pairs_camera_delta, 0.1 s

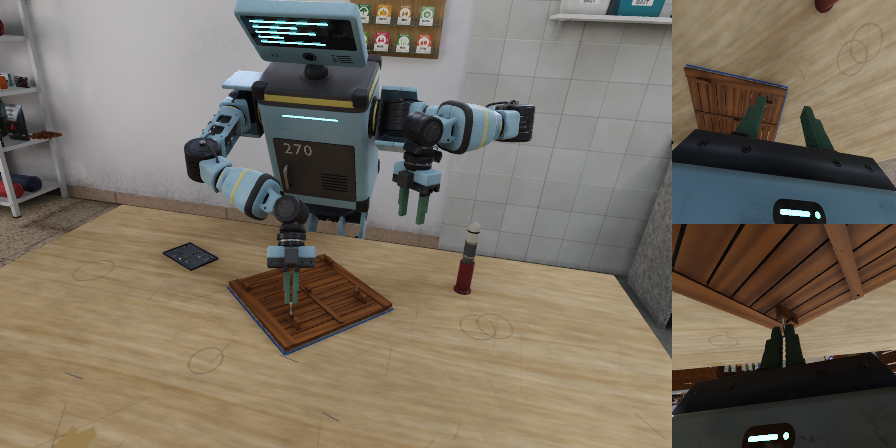R -105 174 1006, 1 98 -19, 99 1 11, 6. L 183 -22 1048, -5 91 40, 58 36 -74, 50. Base. Camera 646, 4 -91 -41

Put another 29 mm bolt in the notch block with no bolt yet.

R: position x=+0 y=+1 z=+0 grip=-6 | base forward=+0 left=+0 turn_left=+0.0
